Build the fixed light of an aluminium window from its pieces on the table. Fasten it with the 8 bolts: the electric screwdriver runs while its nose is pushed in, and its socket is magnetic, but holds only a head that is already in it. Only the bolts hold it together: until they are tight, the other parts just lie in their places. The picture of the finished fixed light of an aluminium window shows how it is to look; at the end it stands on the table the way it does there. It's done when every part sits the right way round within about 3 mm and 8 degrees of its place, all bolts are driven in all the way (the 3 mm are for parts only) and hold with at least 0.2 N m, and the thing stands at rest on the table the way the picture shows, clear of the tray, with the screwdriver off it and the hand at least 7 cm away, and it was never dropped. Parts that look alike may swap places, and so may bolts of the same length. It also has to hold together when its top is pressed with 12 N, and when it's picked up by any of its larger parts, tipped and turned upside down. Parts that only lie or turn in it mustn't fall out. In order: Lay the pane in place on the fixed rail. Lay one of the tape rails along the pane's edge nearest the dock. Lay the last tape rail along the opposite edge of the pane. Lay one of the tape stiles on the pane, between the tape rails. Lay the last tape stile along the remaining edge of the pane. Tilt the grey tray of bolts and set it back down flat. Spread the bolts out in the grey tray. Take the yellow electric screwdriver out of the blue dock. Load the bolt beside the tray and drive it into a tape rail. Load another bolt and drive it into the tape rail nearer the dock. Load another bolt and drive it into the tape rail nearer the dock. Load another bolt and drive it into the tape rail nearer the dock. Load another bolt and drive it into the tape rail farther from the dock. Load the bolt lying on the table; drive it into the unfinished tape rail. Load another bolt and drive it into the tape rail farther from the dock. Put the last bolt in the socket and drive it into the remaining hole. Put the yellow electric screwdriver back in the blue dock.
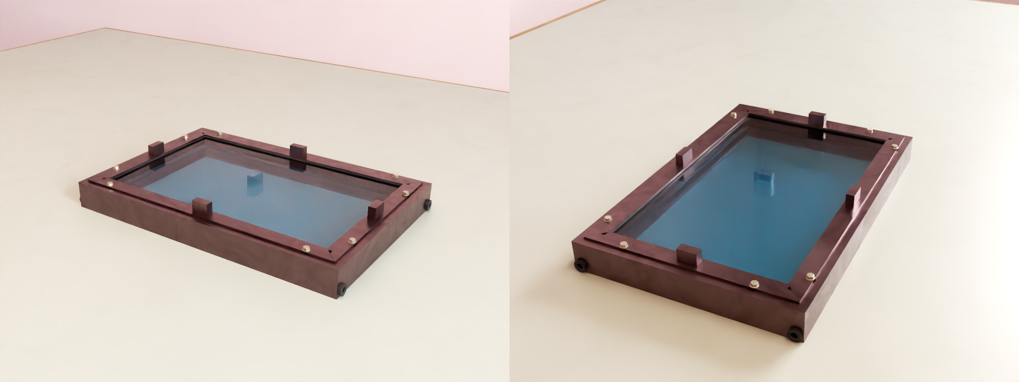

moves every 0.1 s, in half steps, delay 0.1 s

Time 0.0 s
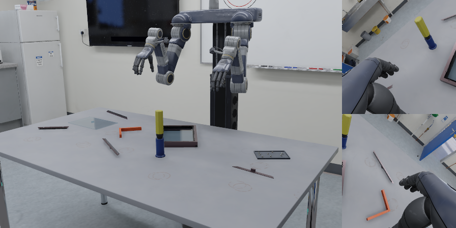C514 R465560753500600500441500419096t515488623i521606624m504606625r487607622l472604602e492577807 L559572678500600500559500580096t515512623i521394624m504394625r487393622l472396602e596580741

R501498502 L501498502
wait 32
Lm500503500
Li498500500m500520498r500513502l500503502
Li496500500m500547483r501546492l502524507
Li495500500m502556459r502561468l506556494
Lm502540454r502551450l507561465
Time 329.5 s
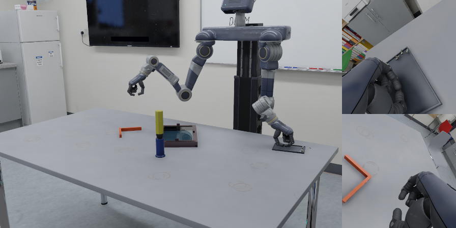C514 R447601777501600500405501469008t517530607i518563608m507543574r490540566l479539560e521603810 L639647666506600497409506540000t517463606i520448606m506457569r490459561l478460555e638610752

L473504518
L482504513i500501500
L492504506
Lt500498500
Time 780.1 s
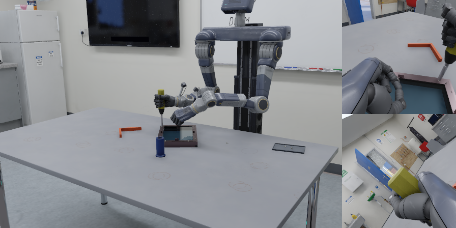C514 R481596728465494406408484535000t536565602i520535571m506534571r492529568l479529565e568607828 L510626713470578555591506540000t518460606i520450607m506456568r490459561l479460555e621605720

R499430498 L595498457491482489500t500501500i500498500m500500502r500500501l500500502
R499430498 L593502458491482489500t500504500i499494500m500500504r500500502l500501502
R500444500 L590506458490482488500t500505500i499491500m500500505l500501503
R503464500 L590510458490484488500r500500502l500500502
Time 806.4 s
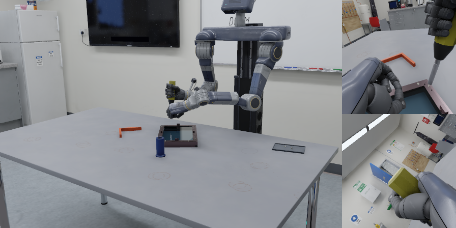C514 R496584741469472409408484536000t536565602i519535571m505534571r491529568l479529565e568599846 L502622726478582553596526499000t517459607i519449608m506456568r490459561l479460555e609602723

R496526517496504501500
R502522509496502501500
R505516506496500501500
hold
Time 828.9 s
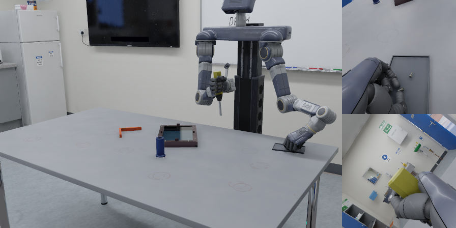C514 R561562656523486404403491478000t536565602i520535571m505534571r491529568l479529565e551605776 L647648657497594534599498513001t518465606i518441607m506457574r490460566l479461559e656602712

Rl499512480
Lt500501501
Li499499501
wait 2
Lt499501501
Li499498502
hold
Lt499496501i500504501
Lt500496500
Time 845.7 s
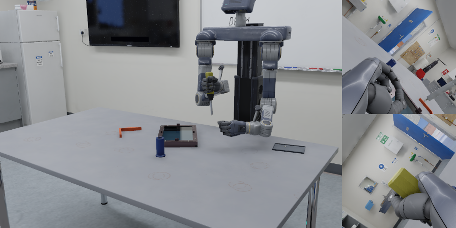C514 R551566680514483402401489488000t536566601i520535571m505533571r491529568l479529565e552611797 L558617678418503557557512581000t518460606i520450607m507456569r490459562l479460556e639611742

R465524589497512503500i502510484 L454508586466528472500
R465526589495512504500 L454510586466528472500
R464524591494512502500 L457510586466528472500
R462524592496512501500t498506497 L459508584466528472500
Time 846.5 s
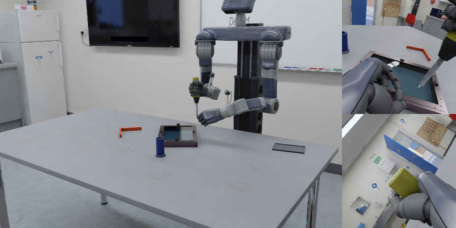C514 R533578721496476403401486507000t536565602i520535571m505533571r491529568l479529565e560601843 L539624717463566565591512540000t518460606i520450607m507456569r490459562l479460556e640611742

R465528589496512501500e493454569 L478502545481514487500
R467528585496510501500 L489500527489510491500
R472526576496510501500 L498498513
R481526561496508501500
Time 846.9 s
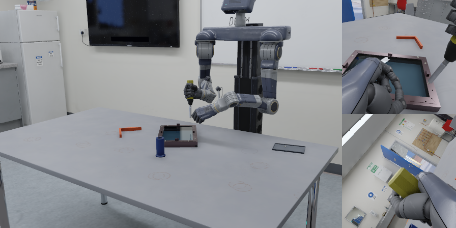C514 R526583737490473404402486514000t536565602i520535571m505533571r491529568l479529565e559593854 L536625724473574561595508531000t518460606i520450607m507456569r490459562l479460556e638611740

R491526539494504502500
R498524520494502502500
R503522510494502500500r498514485
R504516507496502501500
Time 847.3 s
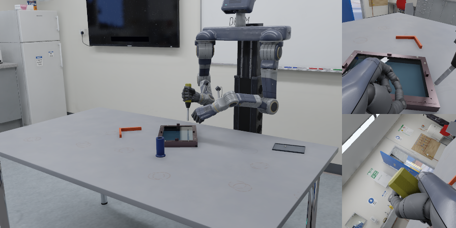C514 R524589745487469406403485518000t536565602i520535571m505533571r491529568l479529565e558589859 L536625724473574561595508531000t518460606i520450607m507456569r490459562l479460556e638611739

R503508503498500501500 L501500502
hold
R503496500502500499500
hold
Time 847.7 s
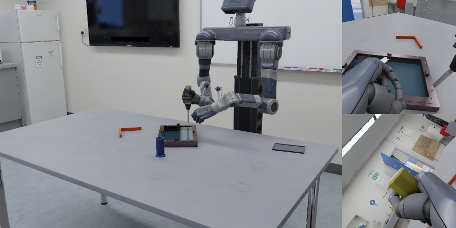C514 R524591745487467407403486518000t536565602i520535571m505533571r491529568l479529565e558590858 L536625724473574561595508531000t518460606i520450607m507456569r490459562l479460556e638611739

hold
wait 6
Rl498511481
hold
R501502502
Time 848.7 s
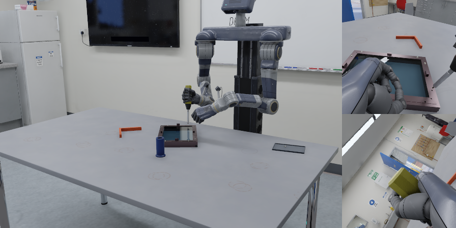C514 R524591745487467406403486519000t536565602i520535571m505533571r491529568l479529565e558590858 L536625724473574561595508532000t518460606i520450607m507456569r490459562l479460556e638611739

R503506500
R503506500
R503504500
hold
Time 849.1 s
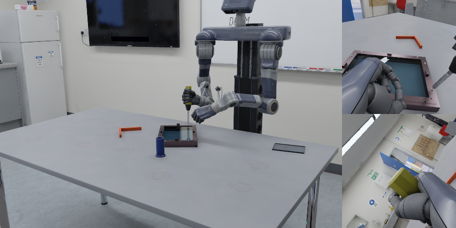C514 R524592745487467406403486519000t536565602i520535571m505533571r491529568l479529565e558591858 L536625724473574561595508532000t518460606i520450607m507456569r490459562l479460556e638611739

hold
hold
Rl499512480
Rm500512487
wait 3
R503500500
R503502500500500500500
hold
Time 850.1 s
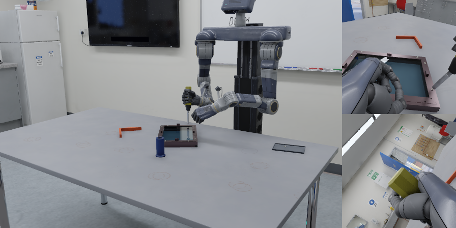C514 R524593745487467407403486519000t536565602i520535571m506534571r491529568l479529565e558591857 L536625724473574561595508531000t518460606i520450607m507456569r490459562l479460556e638611739

R501502502
hold
hold
R498502501
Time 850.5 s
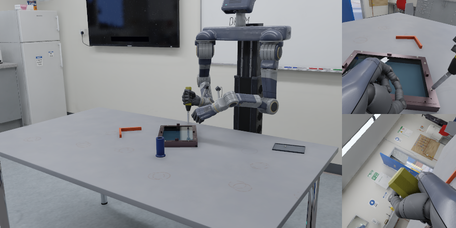C514 R524593745487466407403486519000t536565602i520535571m506534571r491529568l479529565e558591857 L536625724473574561595508532000t518460606i520450607m507456569r490459562l479460556e638611739

hold
R501502502
R506500500
R508500501
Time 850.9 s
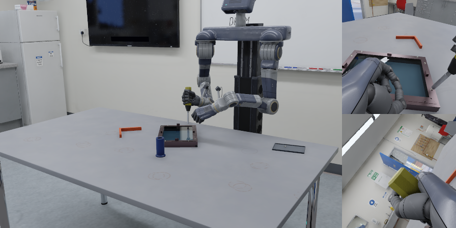C514 R524593745487467407403486519000t536565602i520535571m506534571r491529568l479529565e558591857 L536625724473574561595508532000t518460606i520450607m507456569r490459562l479460556e638611739

hold
R503500503
R500500503
R500498503
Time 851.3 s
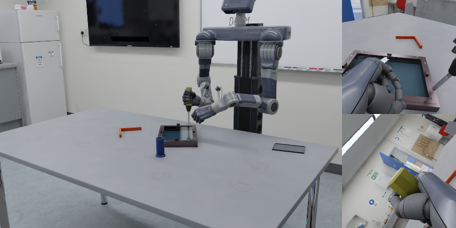C514 R525593745487467407403486519000t536565602i520535571m506534571r491529568l479529565e558591857 L536625724473574561595508531000t518460606i520450607m507456569r490459562l479460556e638611739

Rm500512486
R501500504i501510483
R501500502
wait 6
Rm499512486
R503496500
R502492499
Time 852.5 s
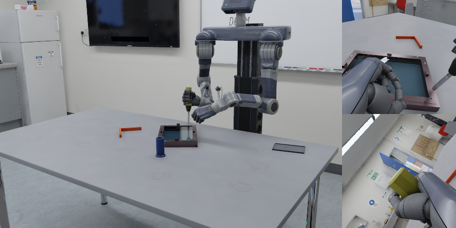C514 R524593745487467407403486519000t536565602i519535571m505533571r491529568l479529565e558591857 L536625724473574561595508532000t518460606i520450607m507456569r490459562l479460556e638611739

R502488499
R502484499i502510483
R503488500
hold
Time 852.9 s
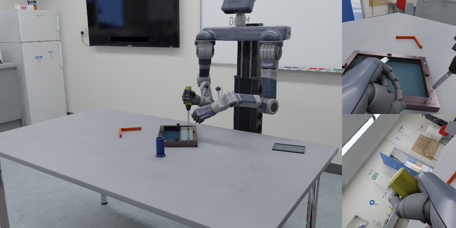C514 R524591745487467407403486519000t536565602i520535571m505533571r491529568l479529565e558591857 L536625724473574561595508531000t518460606i520450607m507456569r490459562l479460556e638611739

Rl498511481
hold
hold
Rm500512487
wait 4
Rl499512480
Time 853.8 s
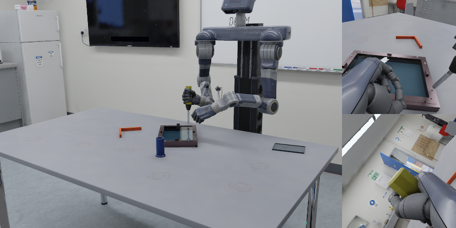C514 R524591745487467407403486519000t536565602i520535571m505534571r491529568l479529565e558591857 L536625724473574561595508532000t518460606i520450607m507456569r490459562l479460556e638611739

Ri502510484
Rr498514484
hold
R501502502
R503504503
hold
R503500500
hold
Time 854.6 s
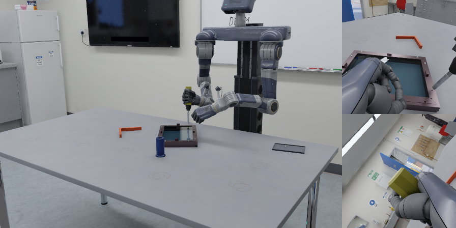C514 R524592745487466407403486519000t536565602i520535571m505533571r491529568l479529565e558591857 L536625724473574561595508532000t518460606i520450607m507456569r490459562l479460556e638611739

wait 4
Rr499514485
hold
R501500502
R501502502
R503502500
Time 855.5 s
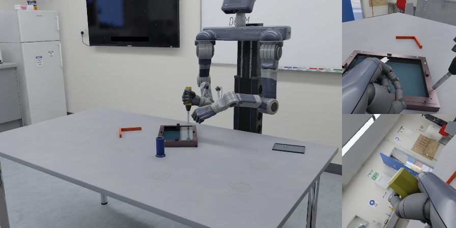C514 R524593745487466407403486519000t536565602i520535571m506534571r492529568l479529565e558591857 L536625724473574561595508532000t518460606i520450607m507456569r490459562l479460556e638611739

R503502500
hold
R498502501
R498502501
Rr498514485
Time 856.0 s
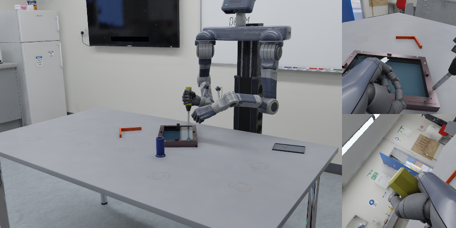C514 R524593745487467406403486518000t536565602i520535571m506534571r492529568l479529565e558591857 L536625724473574561595508531000t518460606i520450607m507456569r490459562l479460556e638611739

R501500502
hold
R506500500
hold
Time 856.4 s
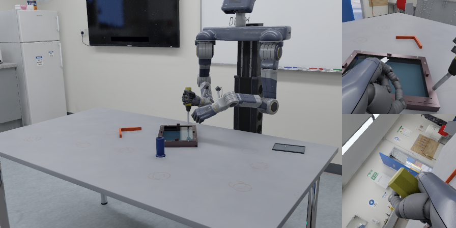C514 R524593745487467407403486519000t536565602i520535571m506534571r491529568l479529565e558591857 L536625724473574561595508532000t518460606i520450607m507456569r490459562l479460556e638611739

R504498502501500502500
hold
R501496504
R501498504
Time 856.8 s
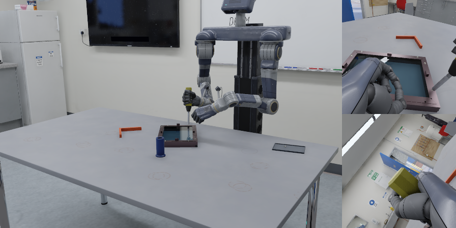C514 R525594745487467407403486519000t536565602i520535571m506534571r491529568l479529565e558591857 L536625724473574562595508532000t518460606i520450607m507456569r490459562l479460556e638611739

R501498504
hold
R501500502
hold
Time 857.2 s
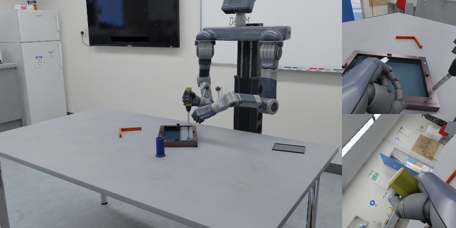C514 R524593746487466407403486519000t536565602i520535571m506533571r491529568l479529565e558591857 L536625724473574561595508532000t518460606i520450607m507456569r490459562l479460556e638611739

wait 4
Rm499512486
hold
R499500490510500499500
R496500477517500499500e502504496
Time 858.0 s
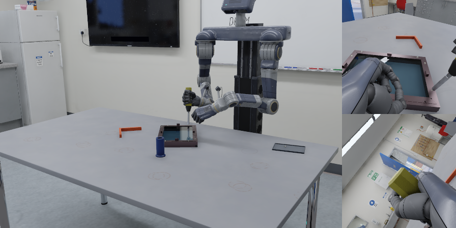C514 R524594745487467407403486519000t536565602i520535571m505533571r491529568l479529565e558591857 L536625724473574561595508532000t518460606i520450607m507456569r490459562l479460556e638611739

R497500474518500500500l498511481
R499500477516500500500
R500502487510500499500
Rm500512486
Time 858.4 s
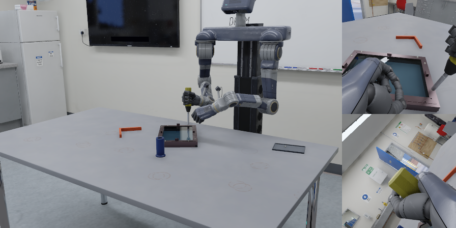C514 R524594740486477404403486517000t536565602i520535571m505533571r491529568l479529565e559592856 L536625724473574561595508532000t518460606i520450607m507456569r490459562l479460556e638611739

R500502503501500502500
R501502504
hold
R501502504
R502502506
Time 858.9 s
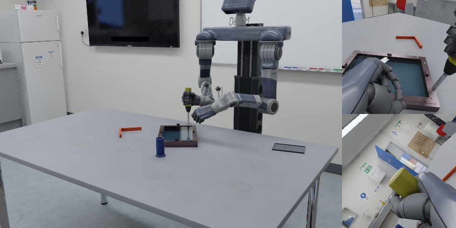C514 R524595740486478403403486517000t536565602i520535571m506533571r491529568l479529565e559592856 L536625724473574561595508532000t518460606i520450607m507456569r490459562l479460556e638611739

hold
hold
Rl499512480
R500504494508500501500
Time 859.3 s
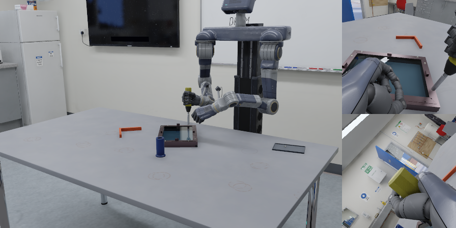C514 R524595740486478403403486517000t536565602i520535571m506533571r491529568l479529565e559592856 L536625724473574561595508532000t518460606i520450607m507456569r490459562l479460556e638611739

R500504482514500501500
R498504479517500499500i501510483
R498504479517500499500
R499506480516500500500
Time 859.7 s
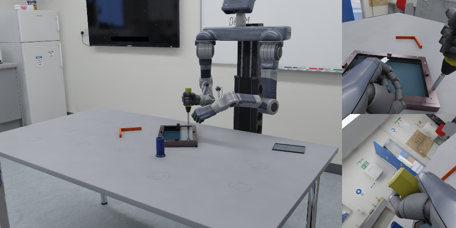C514 R523596736486487402402485516000t536565602i520535571m506533571r491529568l479529565e561593855 L536625724473574561595508531000t518460606i520450607m507456569r490459562l479460556e638611739

R499506483513500500500
R498506488508498501500m500512487
R500504494
R499504498
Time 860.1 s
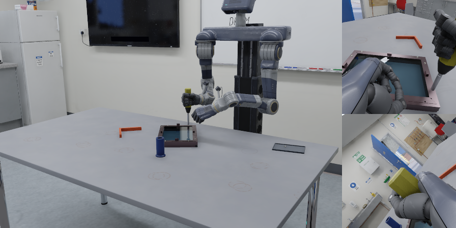C514 R523597732486495401402484514000t536565602i519535571m506533571r491529568l479529565e564594853 L536625724473574561595508531000t518460606i520450607m507456569r490459562l479460556e638611739

R500506500500500500500
R500506500
R501506502
R501506502
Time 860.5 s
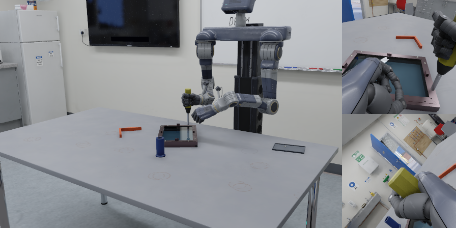C514 R523598732486495401402485515000t536565602i519535571m506533571r491529568l479529565e564595853 L536625724473574561595508532000t518460606i520450607m507456569r490459562l479460556e638611739

R501506502
R501506502m499512487
hold
R501506502i502510484
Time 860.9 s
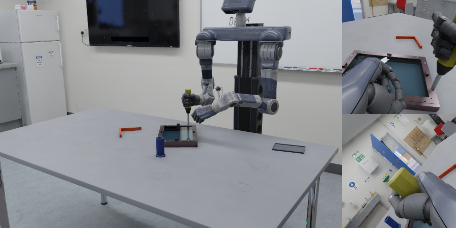C514 R523598732486495401402485515000t536565602i519535571m505533571r491529568l479529565e564595853 L536625724473574561595508532000t518460606i520450607m507456569r490459562l479460556e638611739

R503506503
R501508502l498511481
R500508500
R500508500
